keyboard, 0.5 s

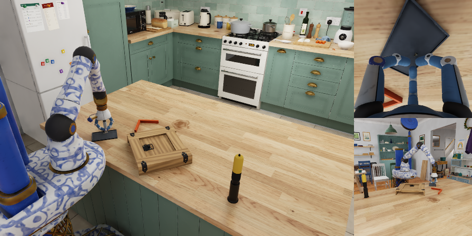R -433 843 1345, 0 100 0, -35 0 94, 13, tips 0 -15 132, 13 7 133, -13 7 133. Base. Camera 868, 0 49 87, 100 0 0

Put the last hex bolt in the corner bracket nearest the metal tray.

> a10 f7 s3 q21
